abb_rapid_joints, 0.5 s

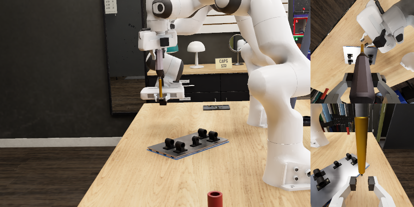R joints 27 22 -26 135 91 88 25, 520 -162 174, 0 98 -18, 100 0 0, 22. L joints 60 24 -16 81 7 75 3, 520 -144 368, 1 -1 -100, -65 -76 0, 33. Camera 285 1829 600, 13 -97 -22, -99 -12 -5
T_ROB_R: MoveAbsJ [26.6,21.7,-26.1,135.5,91.4,87.7,25.1], vmax, fine, tool0;
T_ROB_R: g_MoveTo 21.7;
T_ROB_L: MoveAbsJ [60.3,24.0,-16.1,81.3,7.0,75.3,3.1], vmax, fine, tool0;
T_ROB_L: g_MoveTo 32.7;

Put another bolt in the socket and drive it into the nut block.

T_ROB_R: MoveAbsJ [21.9,20.9,-33.9,135.5,81.2,91.2,24.8], vmax, fine, tool0;
T_ROB_R: g_MoveTo 7.7;
T_ROB_L: MoveAbsJ [61.2,8.3,-15.3,106.0,2.8,65.5,-5.9], vmax, fine, tool0;
T_ROB_L: g_MoveTo 22.7;
